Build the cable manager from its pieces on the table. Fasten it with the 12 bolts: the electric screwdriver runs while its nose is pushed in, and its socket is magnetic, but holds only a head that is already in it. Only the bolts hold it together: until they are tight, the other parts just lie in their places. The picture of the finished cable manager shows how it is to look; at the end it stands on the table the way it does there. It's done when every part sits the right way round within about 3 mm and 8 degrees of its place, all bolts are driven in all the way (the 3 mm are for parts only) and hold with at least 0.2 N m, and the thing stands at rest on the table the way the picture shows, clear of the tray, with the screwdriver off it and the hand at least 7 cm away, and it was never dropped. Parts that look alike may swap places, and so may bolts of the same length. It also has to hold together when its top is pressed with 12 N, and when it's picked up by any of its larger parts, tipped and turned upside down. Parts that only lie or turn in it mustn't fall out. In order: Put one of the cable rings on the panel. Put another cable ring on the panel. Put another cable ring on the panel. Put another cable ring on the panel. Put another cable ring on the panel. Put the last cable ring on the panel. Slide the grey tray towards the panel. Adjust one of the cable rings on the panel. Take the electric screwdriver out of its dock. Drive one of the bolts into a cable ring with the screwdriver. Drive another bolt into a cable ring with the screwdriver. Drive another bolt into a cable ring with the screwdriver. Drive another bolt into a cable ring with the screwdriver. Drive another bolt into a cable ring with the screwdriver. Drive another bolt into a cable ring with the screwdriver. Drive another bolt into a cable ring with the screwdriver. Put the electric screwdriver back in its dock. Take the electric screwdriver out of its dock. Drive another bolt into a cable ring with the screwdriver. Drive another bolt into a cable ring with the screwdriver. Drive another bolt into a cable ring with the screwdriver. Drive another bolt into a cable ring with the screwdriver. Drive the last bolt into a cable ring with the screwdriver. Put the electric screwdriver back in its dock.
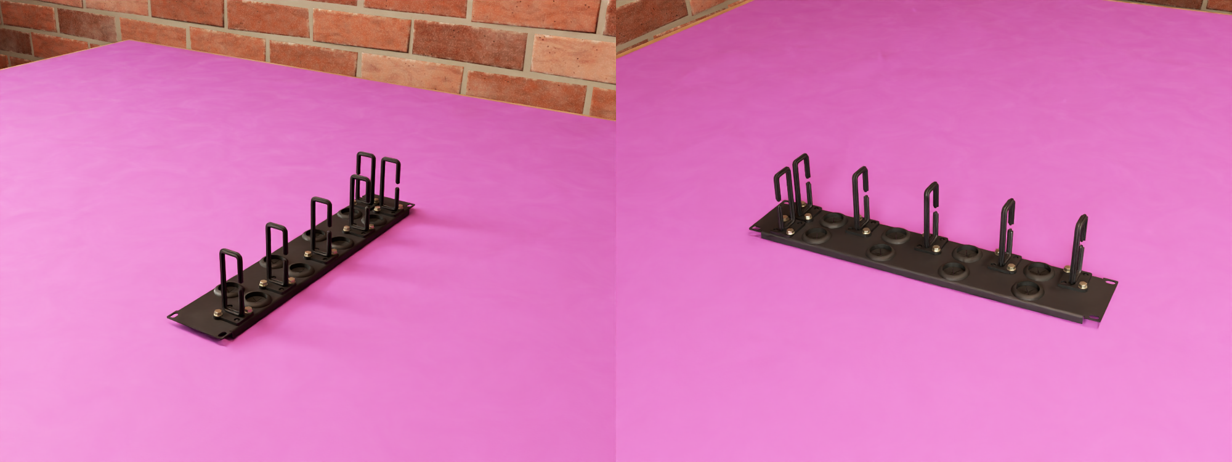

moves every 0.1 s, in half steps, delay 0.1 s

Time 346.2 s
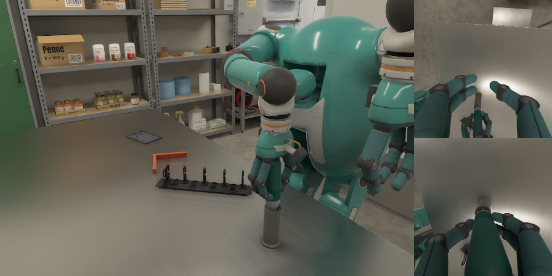C521 R535588395504600505415506448027t500478644i512522646m488522646e521530466 L563556345500600500415500448022t500520645i512481647m488482646e635507359

R500450497
R499440496
R497434497
R497430497
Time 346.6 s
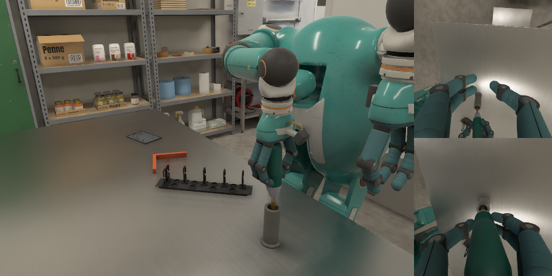C521 R535576394504600505415506448027t500478644i512522646m488522646e522523465 L563556344500600500415500448022t500520645i512481647m488482646e636507359

R496426495e509450495
R496424495
R499426498
R500434503
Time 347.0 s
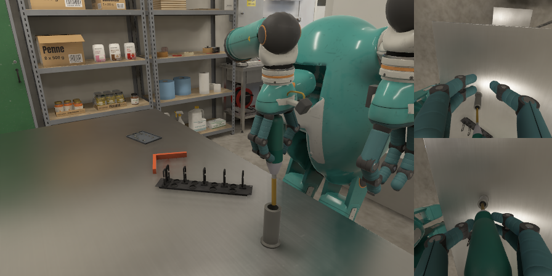C521 R534563394504600505415506448027t500478644i512522646m488522646e524515464 L563556344500600500415500448022t500520645i512481647m488482646e635507359

R501448504
R500464503
R500480500
hold
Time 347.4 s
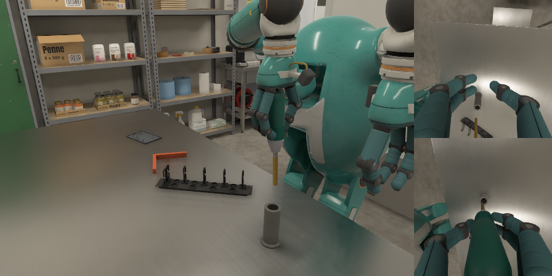C521 R535551394504600505415506448027t500478644i512522646m488522646e525508464 L563556345500600500415500448022t500520645i512481647m488482646e635507359

R502496499
hold
hold
B500499500
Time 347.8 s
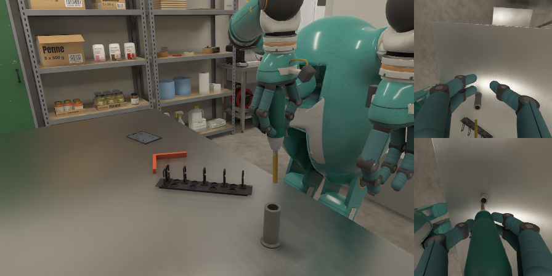C521 R535551394504600505415506448027t500478644i512522646m488522646e526508464 L563556345500600500415500448022t500520645i512481647m488482646e635507359

B498495500
B494487500
B490479500
B488473500
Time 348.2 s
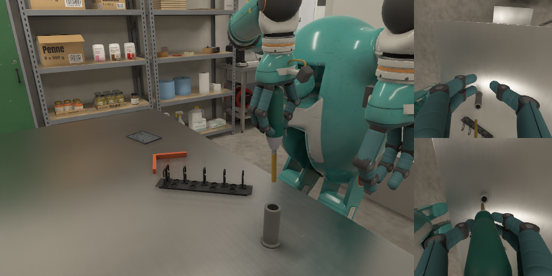C521 R534551397504600505415506448027t500478644i512522646m488522646e525508467 L562556347500600501415500448022t500520645i512481647m488482646e635507361

B486470499
R498498501 B485469499
B486469500
B488472500
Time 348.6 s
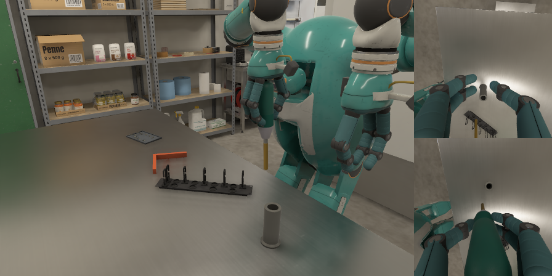C521 R532551412504600505414506449027t500478644i512522646m488522646e524508480 L560556363500600500415500448022t500520645i512481647m488482646e633507375

B490477500
B493485500
B497493500
hold
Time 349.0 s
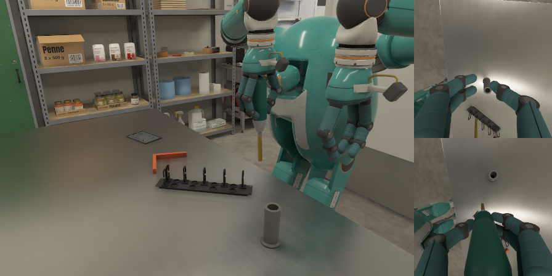C521 R531550422504600505414506448027t500478644i512522646m488522646e522508491 L559555373500600500415500448022t500520645i512481647m488482646e632507386

hold
hold
hold
hold
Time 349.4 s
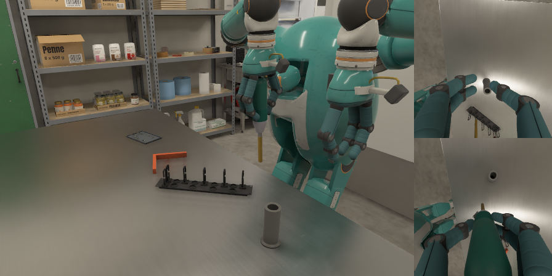C521 R531551421504600505414506449027t500478644i512522646m488522646e522508491 L559556372500600500415500448022t500520645i512481647m488482646e632507386

hold
hold
hold
hold
hold
hold
hold
hold
hold
hold
Ri500479492
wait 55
Rt500524490
hold
hold
hold
hold
hold
hold
hold
hold
hold
hold
hold
hold
hold
hold
hold
hold
hold
hold
hold
hold
hold
hold
hold
hold
hold
hold
hold
hold
hold
R497498505500498500500
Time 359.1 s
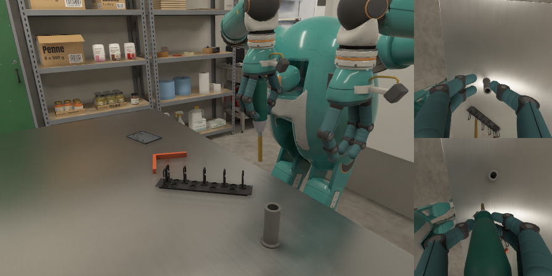C521 R531551422504600505414506448027t500478644i512522646m488522646e522508492 L559556372500600500415500448022t500520645i512481647m488482646e632507386

R490498513500492500500
R480502529499486498500
R469508547499478498500
R456514560499470498500e415508554
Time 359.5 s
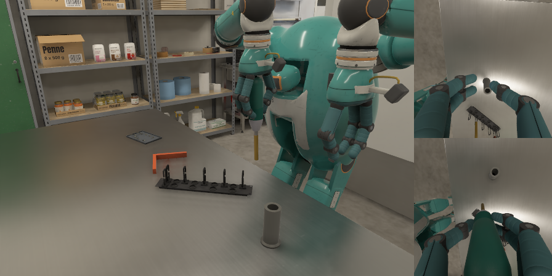C521 R528551426504600504419506442027t500478644i512522646m488522646e517510494 L559556372500600500415500448022t500520645i512481647m488482646e632507386

R449516568499464498500e413492567
R446514573499462498500
R441514577499460498500m500479492e425506575
R441514577499460498500e433494579
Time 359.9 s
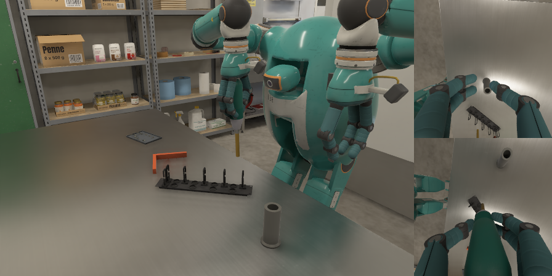C521 R517555441503600504437505422027t500478644i512522646m488522646e498511507 L559556372500600500415500448022t500520645i512481647m488482646e632507386

R444512580499460498500
R448512579500460497500
R449512576500460497500e456512578
R449512573499462498500
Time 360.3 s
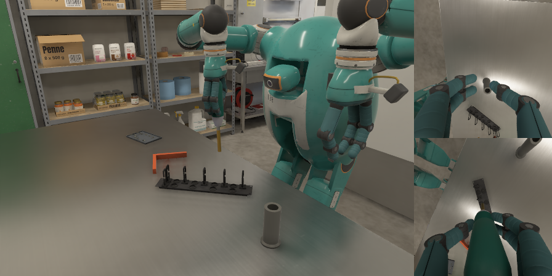C521 R505559458504600504463505407026t500478644i512522646m488522646e485512524 L559556372500600500415500448022t500520645i512481647m488482646e632507386

R448514572499462498500
R446514570499460498500
R445510571499460498500
R445512574499462498500
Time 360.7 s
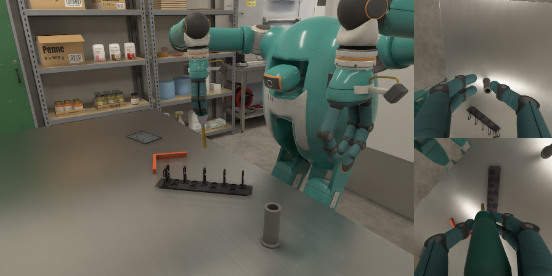C521 R493562473504600503492503400026t500478644i512521646m488522646e477516542 L559556372500600500415500448022t500520645i512481647m488482646e632507386

R443516578500462500500
R443518578500460500500e489504584
R445516574497460500500
R443514573497460500500
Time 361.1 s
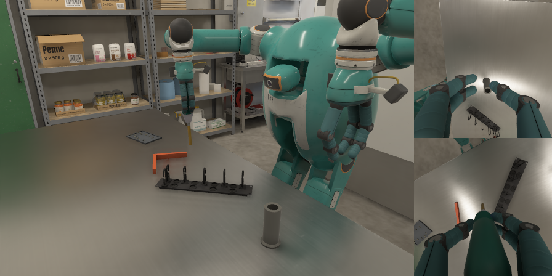C521 R481566490504600503521502402026t500478644i512521646m488522646e474518560 L559556372500600500415500448022t500520645i512481647m488482646e632507386

R440512575500460500500
R443512575500460500500
R447512574499460498500
R449514576499460498500
